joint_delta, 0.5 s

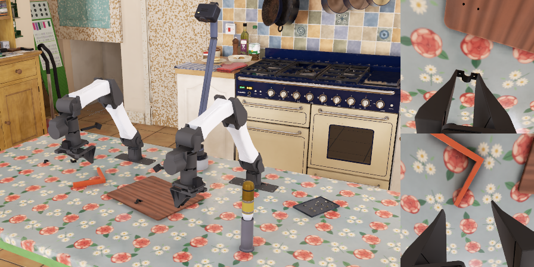R joints 1 30 68 87 90 0, 398 -294 880, -9 -1 -100, -2 100 -1, 75. L joints 9 31 77 70 91 89, 462 193 829, 4 2 -100, -98 19 -3, 32. Camera 1764 1012 1600, -83 -47 -32, -49 87 -1

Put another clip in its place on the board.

L611575400532500578498
